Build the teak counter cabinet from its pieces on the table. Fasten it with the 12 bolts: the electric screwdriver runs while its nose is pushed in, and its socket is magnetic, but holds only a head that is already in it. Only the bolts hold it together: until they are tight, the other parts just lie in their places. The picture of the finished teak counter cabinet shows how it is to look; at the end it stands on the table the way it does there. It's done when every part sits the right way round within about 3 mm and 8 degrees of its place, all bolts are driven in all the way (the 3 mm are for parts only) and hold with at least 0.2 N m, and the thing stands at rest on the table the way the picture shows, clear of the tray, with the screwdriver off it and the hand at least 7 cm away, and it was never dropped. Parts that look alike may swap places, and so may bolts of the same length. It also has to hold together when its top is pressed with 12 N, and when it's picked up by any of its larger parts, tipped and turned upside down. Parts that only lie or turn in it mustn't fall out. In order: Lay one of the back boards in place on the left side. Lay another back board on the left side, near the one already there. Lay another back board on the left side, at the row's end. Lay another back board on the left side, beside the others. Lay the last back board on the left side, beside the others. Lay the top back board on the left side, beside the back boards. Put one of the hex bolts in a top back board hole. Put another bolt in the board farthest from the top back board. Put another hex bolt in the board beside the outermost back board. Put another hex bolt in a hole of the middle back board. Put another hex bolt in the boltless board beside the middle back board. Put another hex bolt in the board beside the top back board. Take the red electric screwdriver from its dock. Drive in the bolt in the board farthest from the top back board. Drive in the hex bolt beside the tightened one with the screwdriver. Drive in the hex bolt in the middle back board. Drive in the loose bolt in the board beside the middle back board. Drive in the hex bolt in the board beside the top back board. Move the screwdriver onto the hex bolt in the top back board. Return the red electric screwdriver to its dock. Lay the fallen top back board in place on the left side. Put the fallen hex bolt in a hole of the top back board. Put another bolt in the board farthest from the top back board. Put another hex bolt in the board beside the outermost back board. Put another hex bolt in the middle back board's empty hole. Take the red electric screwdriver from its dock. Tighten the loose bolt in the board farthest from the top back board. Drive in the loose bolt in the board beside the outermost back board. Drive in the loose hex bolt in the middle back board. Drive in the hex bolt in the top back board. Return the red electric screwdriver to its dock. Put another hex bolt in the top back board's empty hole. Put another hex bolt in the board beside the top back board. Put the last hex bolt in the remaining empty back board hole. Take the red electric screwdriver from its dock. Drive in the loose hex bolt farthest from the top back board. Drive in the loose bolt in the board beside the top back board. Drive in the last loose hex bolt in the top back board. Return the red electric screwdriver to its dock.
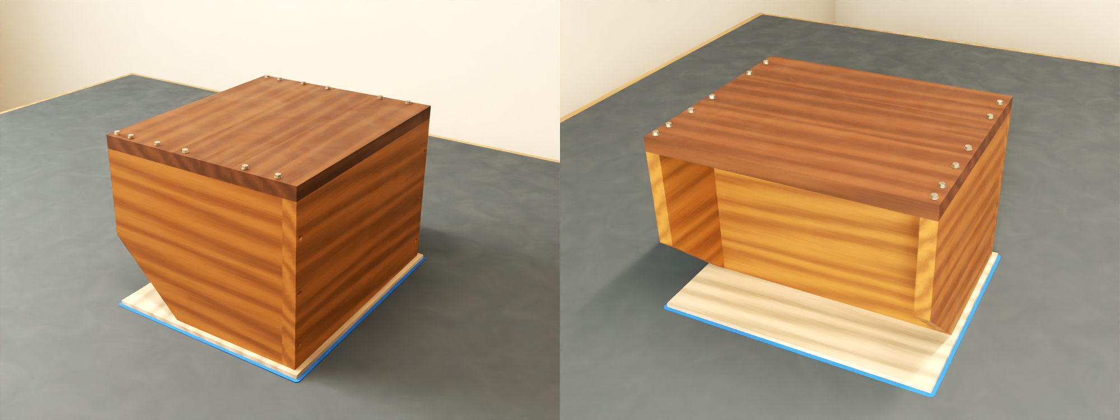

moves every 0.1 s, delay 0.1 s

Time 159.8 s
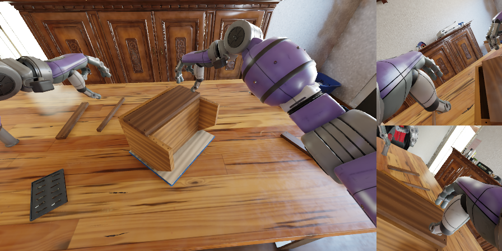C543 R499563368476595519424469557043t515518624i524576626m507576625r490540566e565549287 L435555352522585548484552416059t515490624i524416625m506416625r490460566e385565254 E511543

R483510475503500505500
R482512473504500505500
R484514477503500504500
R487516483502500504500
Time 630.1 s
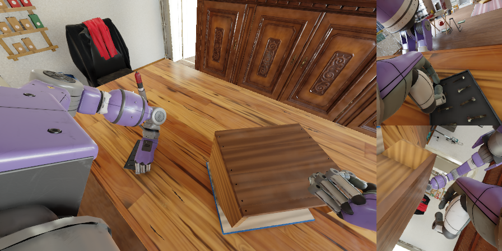C546 R568571285488523597401500488002t518534606i518559608m506543574r490540566e600566171 L453640324479597488504513599000t518463604i518441608m507456574r490460566e423551322 E541546

Lt500504504
Lt499505504
Lt499505505
Lt499506505i500499501
hold
Lt499507505
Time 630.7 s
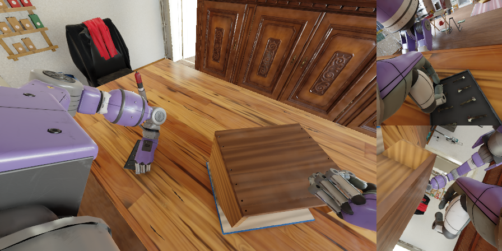C546 R568571285488523597401500488002t518534606i518559608m506543574r490540566e600566171 L454640324480597488505513599000t518463605i518441608m507456574r490460566e423551322 E541546

L499505500
Lt499508505
L498504500t498508505
hold
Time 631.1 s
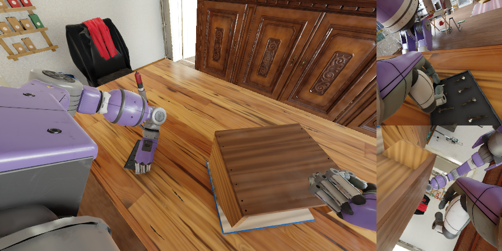C546 R568571285488523597401500488002t518534606i518559608m506543574r490540566e600566171 L454640324479597488505513599000t518464606i518441608m507456574r490460566e423551322 E541546

Li500500499
Lt499507504
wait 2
Lt499508503
hold
L499505501
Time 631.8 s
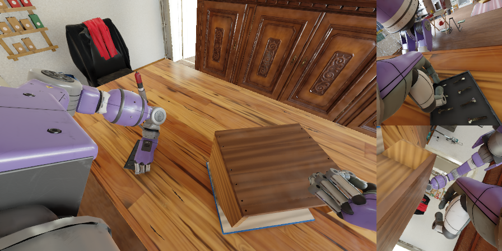C546 R568571285488523597401500488002t518534606i518559608m506543574r490540566e600566171 L453639324479597488505513599001t517465607i518441607m507456574r490460566e422551322 E541546

L499504501t499507503
hold
Lt499505502
Lt499504502
L499504500t500503501
hold
Lt500502500
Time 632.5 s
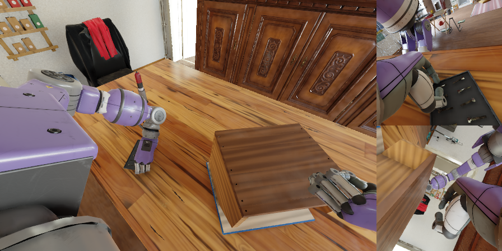C546 R568571285488523597401500488002t518534606i518559608m506543574r490540566e600566171 L453639324480597488505513599004t517467605i518441607m507456574r490460566e422551322 E541546

Lt500504501i500501500
Lt500498501i500504500
hold
Li500505500
Lt500498501i500505500
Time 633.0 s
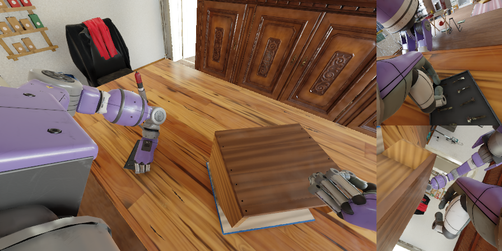C546 R568571285488523597401500488002t518534606i518559608m506543574r490540566e600566171 L453640324479597488505513599000t517464605i519444608m507456574r490460566e423551322 E541546

Lt500498501
Lt500498502i500503500
L500502500t500498502
Lt500502501i500502499
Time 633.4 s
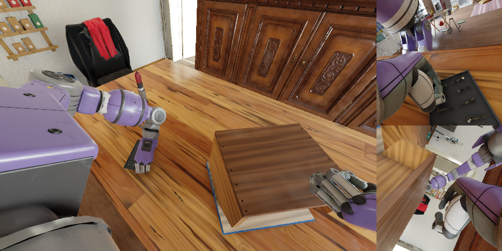C546 R568571285488523597401500488002t518534606i518559608m506543574r490540566e600566171 L453640324479597488505513599000t518461606i519447608m507456574r490460566e423551322 E541546

Lt500499499i501504497m500500498r500500498
Li501504498m500500497r500500497
Lm500500497
Lm500500497r500500497
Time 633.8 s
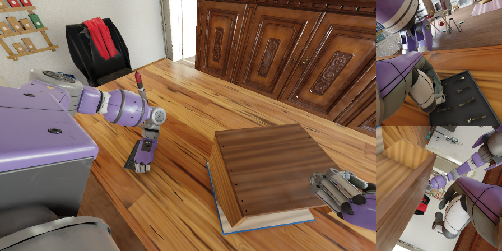C546 R568571285488523597401500488002t518534606i518559608m506543574r490540566e600566171 L453640324479597488505514599000t518461605i519449608m507456572r490459564e423551322 E541546

Lm500500497r500500497
Lm500500497
Lr500499498
hold
L500501500
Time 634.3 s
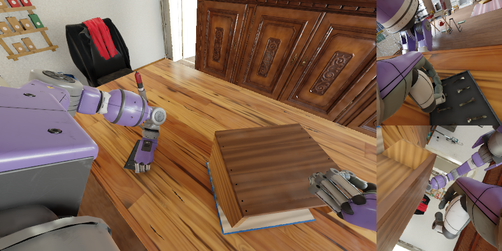C546 R568571285488523597401500488002t518534606i518559608m506543574r490540566e600566171 L453640324479597488505514599000t518462605i520449608m507456567r490459560e423551322 E541546

L500499500t500499500i500502499r500500501
L500496500m500500501
L500491500
L500486500r500500501
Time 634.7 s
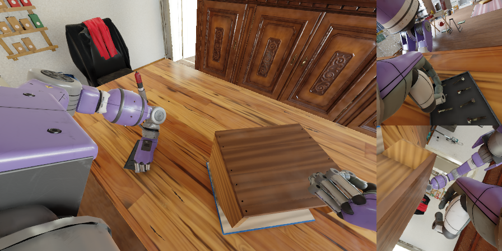C546 R568571285488523597401500488002t518534606i518559608m506543574r490540566e600566170 L453639323479597487505514599000t518462606i519449608m507456568r490459560e422551322 E541546

L500482500m500500501
L499482500
L500485500m500500502r500501501
L500490500
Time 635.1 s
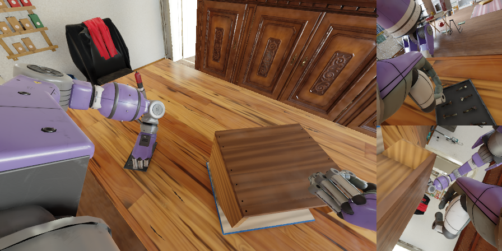C546 R568571285488523597401500488002t518534606i518559608m506543574r490540566e600566171 L453631324479597488505514599000t518462606i519449608m507456569r490459561e419547321 E541546

hold
hold
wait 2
L500500500
Li500501500
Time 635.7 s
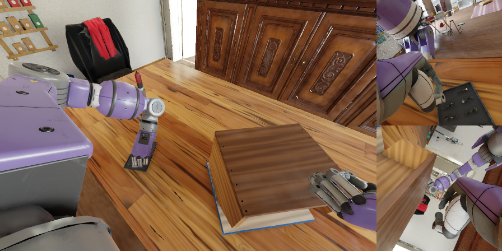C546 R568571285488523597401500488002t518534606i518559608m506543574r490540566e600566171 L453629324479597487505514599000t518462606i519449608m507456570r490460562e419546320 E541546

hold
hold
Li500501499
hold
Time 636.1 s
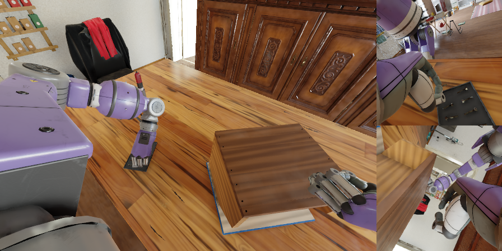C546 R568571285488523597401500488002t518534606i518559608m506543574r490540566e600566171 L453629324479597487505514599000t518462606i519449608m507456570r490460562e419546320 E541546

hold
hold
hold
hold
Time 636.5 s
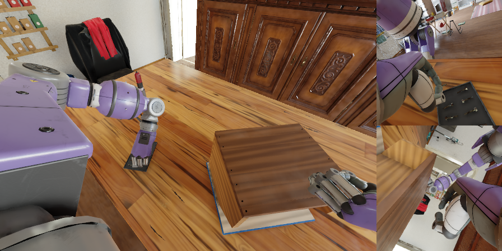C546 R568571285488523597401500488002t518534606i518559608m506543574r490540566e600566171 L453629324479597487505514599000t518462606i519449608m507456570r490460562e419546320 E541546

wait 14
L501498501
L503497502500500498500
L507494503501501497500
L509491505501501495500
L512488507501502494500
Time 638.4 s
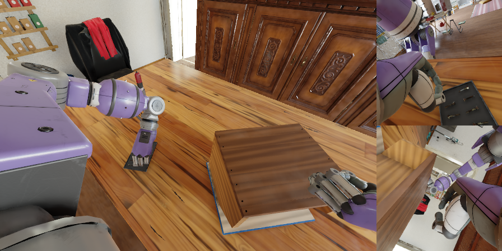C546 R568571285488523597401500488002t518534606i518559608m506543574r490540566e600566170 L455628324481598488505513599000t518462606i519449608m507456570r490460562e419546320 E541546

L514486508501502493500
L518484509502502491500e501492502
L521481511502503489500
L524478512502503488500
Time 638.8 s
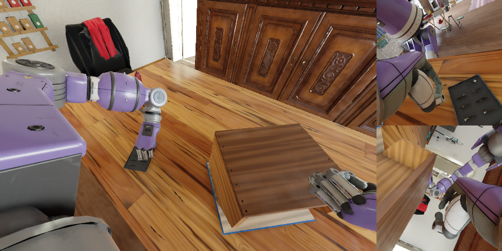C546 R568571285488523597401500488002t518534606i518559608m506543574r490540566e600566171 L461622328492599490510510599000t518462606i519449608m507456570r490460562e418544321 E541546

L526478512502503487500
L527478512502503487500
L528478511502503486500
L529479511501502486500
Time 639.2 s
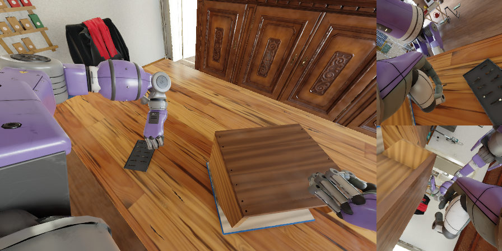C546 R568571285488523597401500488002t518534606i518559608m506543574r490540566e600566171 L473612333511599494516505599000t518462606i519449608m507456570r490460562e420542322 E541546

L529479510501502486500
L529481509501502487500
L529482508501501487500
L531482507500500487500
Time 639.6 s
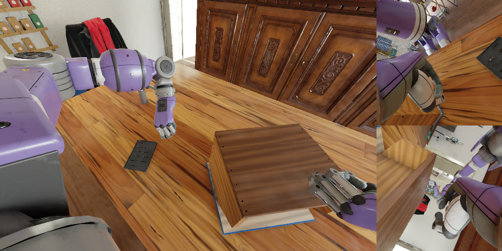C546 R568571285488523597401500488002t518534606i518559608m506543574r490540566e600566171 L487603338530595495520499598000t518462606i519449608m507456570r490460562e423541324 E541546

L533482506500500486500
R503500502 L535482506500500486500
R505500505499501499500 L535483505500500486500e513499506
R509500509498501498500 L537483504500500485500
